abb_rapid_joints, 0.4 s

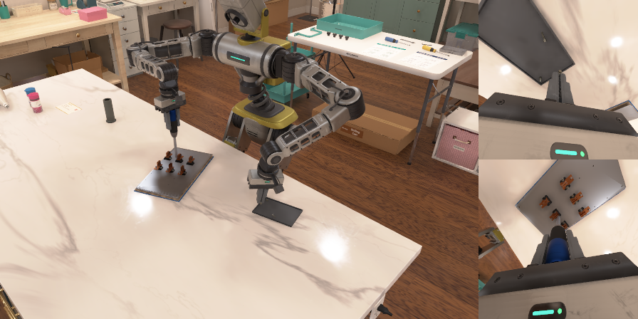R joints 85 34 -84 113 -93 93 -8, 384 -90 939, 0 2 -100, 100 -5 0, 31. L joints 84 74 -111 104 -87 59 79, 374 341 799, -1 -20 -98, 79 -61 11, 2. Torso joints 396. Base. Camera 1246 1035 1683, -62 -56 -54, -67 74 0
T_ROB_R: MoveAbsJ [84.6,34.0,-84.4,112.8,-92.8,93.0,-8.5], vmax, fine, tool0;
T_ROB_R: g_MoveTo 31.0;
T_ROB_L: MoveAbsJ [83.7,74.1,-111.1,104.1,-87.3,59.3,78.8], vmax, fine, tool0;
T_ROB_L: g_MoveTo 1.7;
Set_torso [396.5];
Set_base [0.0,0.0,0.0];

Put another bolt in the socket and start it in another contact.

T_ROB_R: MoveAbsJ [84.4,34.1,-84.4,112.7,-93.0,92.8,-8.7], vmax, fine, tool0;
T_ROB_R: g_MoveTo 0.0;
T_ROB_L: MoveAbsJ [79.4,74.6,-109.4,101.2,-68.5,52.2,32.3], vmax, fine, tool0;
T_ROB_L: g_MoveTo 0.0;
Set_base [0.0,-0.1,0.0];
